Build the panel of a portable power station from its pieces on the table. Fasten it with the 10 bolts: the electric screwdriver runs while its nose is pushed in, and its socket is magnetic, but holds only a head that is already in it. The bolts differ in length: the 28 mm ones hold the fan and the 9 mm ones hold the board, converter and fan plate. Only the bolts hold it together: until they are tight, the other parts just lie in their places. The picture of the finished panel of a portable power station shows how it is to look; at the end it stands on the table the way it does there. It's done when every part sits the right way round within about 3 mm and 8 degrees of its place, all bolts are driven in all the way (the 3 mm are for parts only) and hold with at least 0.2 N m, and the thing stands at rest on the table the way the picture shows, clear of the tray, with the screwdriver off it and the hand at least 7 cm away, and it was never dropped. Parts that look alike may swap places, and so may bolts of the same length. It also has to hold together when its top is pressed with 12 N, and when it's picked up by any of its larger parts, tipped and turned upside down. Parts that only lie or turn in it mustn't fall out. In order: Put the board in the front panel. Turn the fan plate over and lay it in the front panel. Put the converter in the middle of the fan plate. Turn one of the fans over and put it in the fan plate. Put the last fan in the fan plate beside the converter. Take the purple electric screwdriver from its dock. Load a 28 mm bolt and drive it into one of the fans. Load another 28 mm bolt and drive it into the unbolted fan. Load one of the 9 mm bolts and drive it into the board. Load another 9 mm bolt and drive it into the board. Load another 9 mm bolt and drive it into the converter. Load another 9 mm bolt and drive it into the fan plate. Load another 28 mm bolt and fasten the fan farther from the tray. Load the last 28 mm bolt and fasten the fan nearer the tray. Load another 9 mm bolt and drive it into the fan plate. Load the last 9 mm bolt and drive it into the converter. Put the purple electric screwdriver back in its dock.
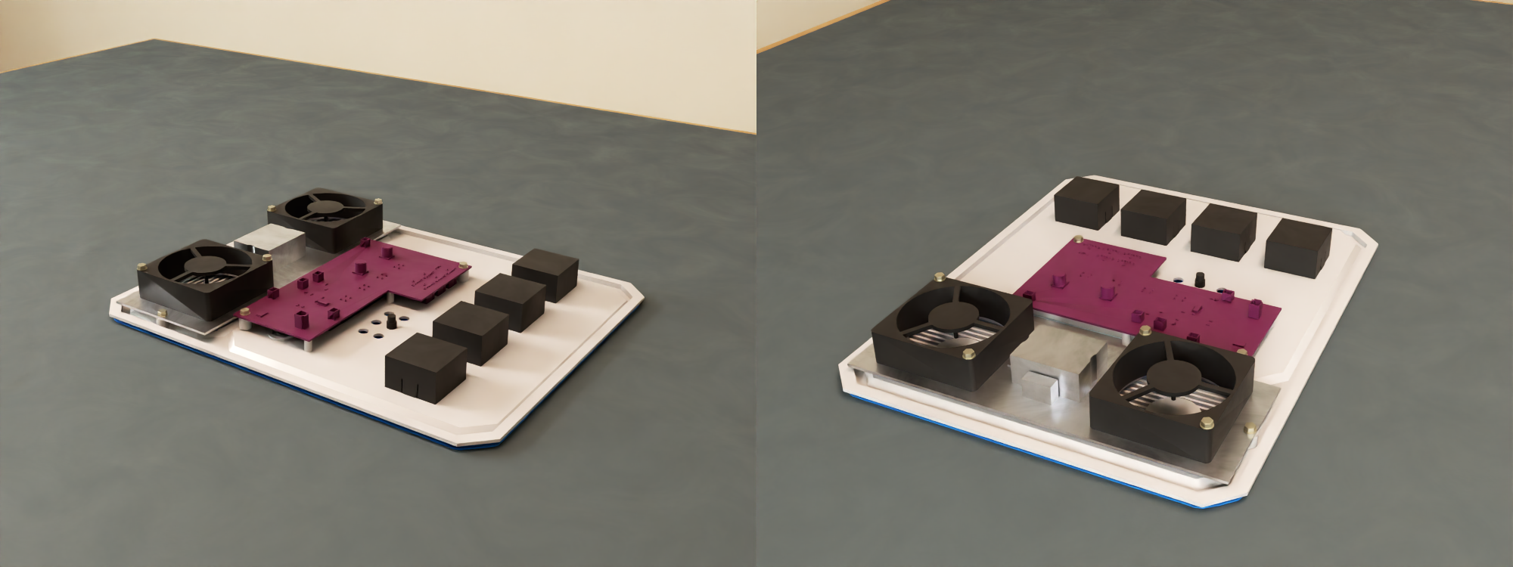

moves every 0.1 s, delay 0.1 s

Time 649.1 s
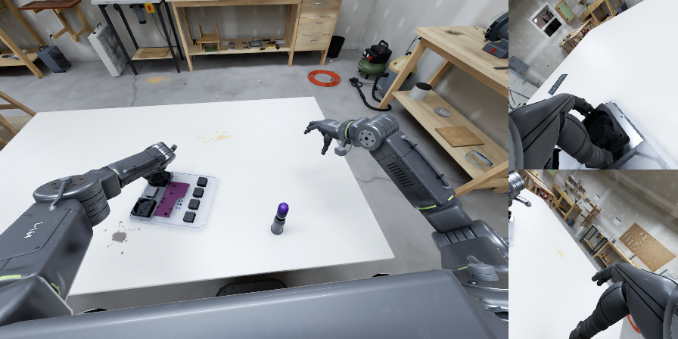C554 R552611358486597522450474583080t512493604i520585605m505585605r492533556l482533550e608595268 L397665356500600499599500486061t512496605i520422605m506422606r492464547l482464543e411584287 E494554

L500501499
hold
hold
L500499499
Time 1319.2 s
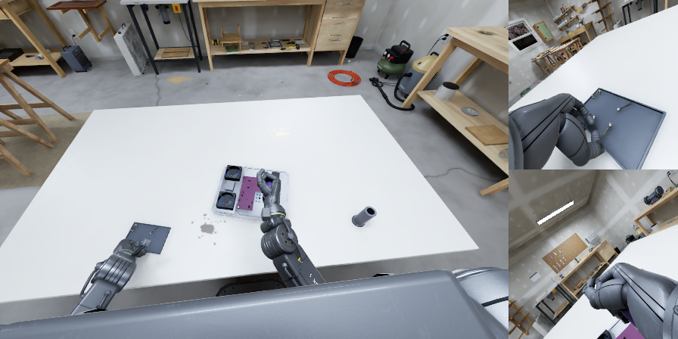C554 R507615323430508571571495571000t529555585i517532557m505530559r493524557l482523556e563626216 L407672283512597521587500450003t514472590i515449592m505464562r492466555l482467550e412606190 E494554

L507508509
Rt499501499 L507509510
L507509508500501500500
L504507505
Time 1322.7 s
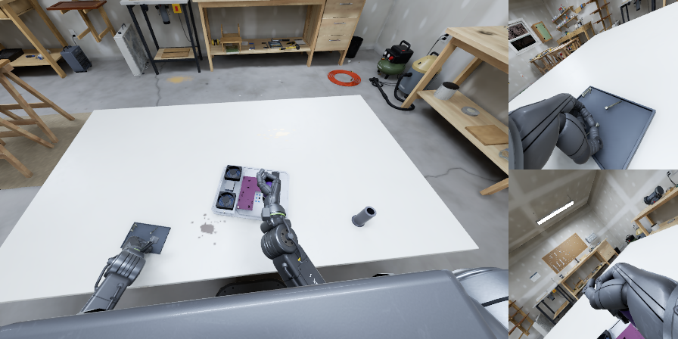C554 R503613328431507572571495570000t530555585i517532557m505530559r493524557l482524556e558624220 L405675293512597521586500449000t515467589i516454590m506463559r492466552l482467548e409609200 E494554

Lm500500498r500500498l500500498
hold
Lm500499498l500499499
Lr500499499l500499499
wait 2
Le557526490
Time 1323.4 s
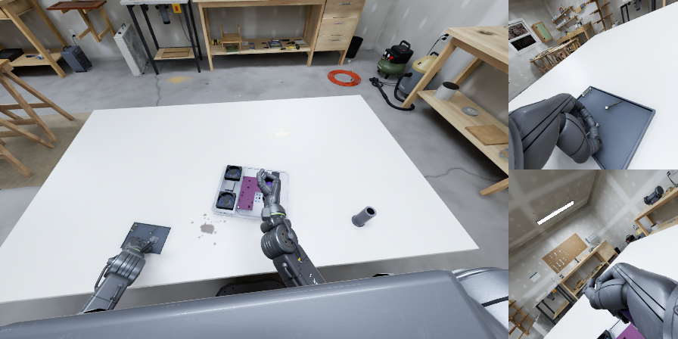C554 R503613328431507572571495570000t530555585i517532557m505530559r493524557l482524556e558624220 L405674293512597521586500449000t515466589i516455590m506463555r492465549l482466544e409608200 E494554

hold
hold
L500501498t500498500
hold
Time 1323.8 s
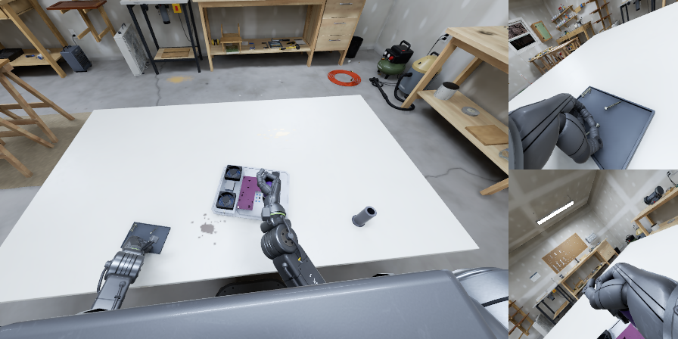C554 R507615323430507571571495571000t530555585i517532557m505530559r493524557l482524556e563626216 L409676287513597521586500450000t515466589i516455590m506463555r492464549l482465544e427616192 E494554

Li500502499
hold
hold
hold
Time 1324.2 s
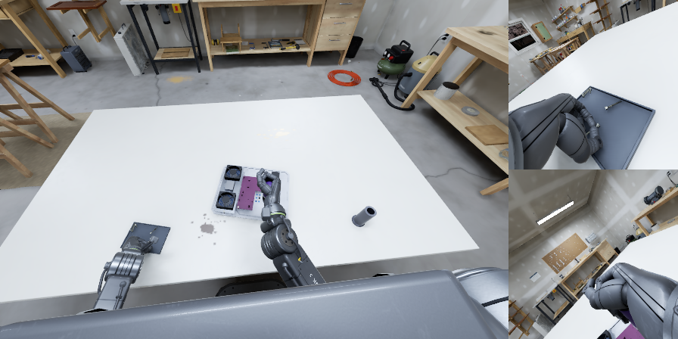C554 R507615323430507571571495571000t530555585i517532557m505530559r493524557l482524556e563626216 L409676287512597521586500450000t515466589i516455590m506463555r492464549l482465544e428617192 E494554

hold
Rm499508484
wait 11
Rm500507484
hold
hold
hold
Li500502500
hold
Lt500497499
hold
hold
Rt500502498 L500500500
L500498500
L500496500
Rt499502499 L500494500
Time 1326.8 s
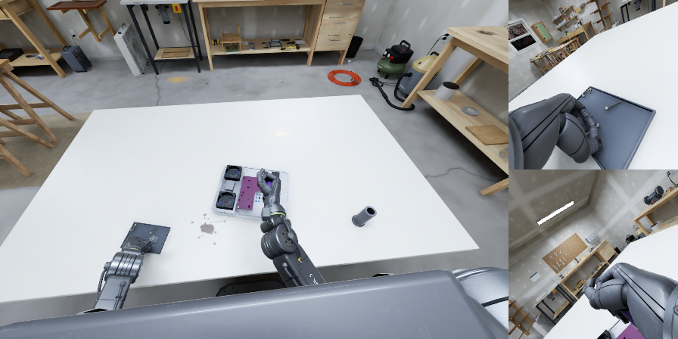C554 R507615323430507571571495571000t530555585i517532557m505530559r493524557l482524556e563626216 L409676287512597521586500450000t515466589i516455591m506463555r492464549l482465544e428617192 E494554

L501491500t501496498i501503498
L501488499i501504498m500500499r499500499
L502484499500501501500l500500499
R496500496501499498500e505500502 L503482500500504501500
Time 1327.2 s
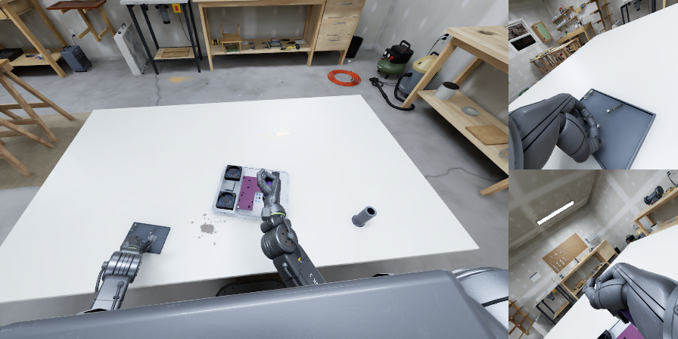C554 R507615323430507571571495571000t530555585i517532557m505530559r493524557l482524556e563626216 L409674287512597521586500450000t515466589i516455591m506463554r492464548l482465544e428616191 E494554

R487500489503495496500t499501500e512501505 L505485502500509502500
R476501481506491493500e516501506 L507489503499513503500
R467502474509487491500e523501511 L510493504499517504500
R461503468511484489500e524500514 L512494505498521504500
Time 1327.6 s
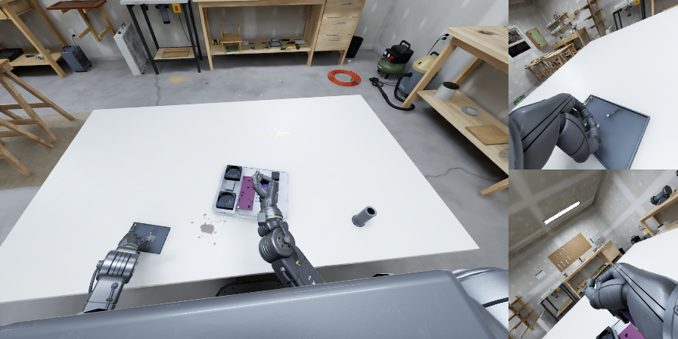C554 R502615320427508567567489574000t530555585i517532557m505530559r493524557l482524556e565626217 L410669287512597519582502442000t515466589i516455591m506463554r491465548l481465543e425615190 E494554

R458505464512483488500 L513495506498523504500
R458507461513482487500 L514496506497525505500
R459509459513481487500 L514496506498526505500
R460511459514481487500 L515496506497526505500
